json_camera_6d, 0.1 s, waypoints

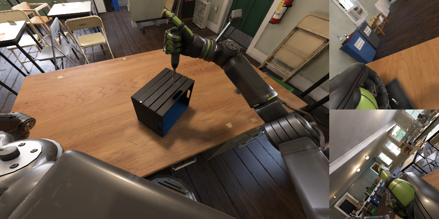R -12 -200 358, -83 38 -42, -54 -75 39, 0, tips 64 95 80, 22 35 62, 5 32 57, -11 29 54, -28 42 70. L -672 231 570, -12 69 71, 64 -50 59, 0, tips 17 -38 106, 19 -51 108, 6 -44 67, -10 -41 60, -21 -40 55. Base. Camera 602, 0 -59 -81
{"right": {"position": [-0.012, -0.200, 0.358], "rotation": [0.165, -0.543, -0.823, -0.538, -0.749, 0.386], "gripper": 0.000, "thumb": [0.064, 0.095, 0.080], "index": [0.022, 0.035, 0.062], "middle": [0.005, 0.032, 0.057], "ring": [-0.011, 0.029, 0.054], "little": [-0.028, 0.042, 0.070]}, "left": {"position": [-0.672, 0.231, 0.570], "rotation": [-0.763, -0.522, 0.382, 0.635, -0.496, 0.592], "gripper": 0.000, "thumb": [0.017, -0.038, 0.106], "index": [0.019, -0.051, 0.108], "middle": [0.006, -0.044, 0.067], "ring": [-0.010, -0.041, 0.060], "little": [-0.021, -0.040, 0.055]}, "base": [0.000, 0.000, 0.000]}

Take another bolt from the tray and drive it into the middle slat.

{"right": {"position": [-0.011, -0.199, 0.358], "rotation": [0.160, -0.542, -0.825, -0.539, -0.749, 0.387], "gripper": 0.000, "thumb": [0.064, 0.095, 0.080], "index": [0.022, 0.036, 0.063], "middle": [0.005, 0.035, 0.056], "ring": [-0.012, 0.032, 0.051], "little": [-0.028, 0.042, 0.069]}, "left": {"position": [-0.672, 0.221, 0.557], "rotation": [-0.757, -0.527, 0.386, 0.642, -0.491, 0.589], "gripper": 0.000, "thumb": [0.017, -0.039, 0.105], "index": [0.020, -0.050, 0.106], "middle": [0.006, -0.044, 0.068], "ring": [-0.010, -0.041, 0.060], "little": [-0.021, -0.040, 0.055]}, "base": [0.000, 0.000, -0.001]}
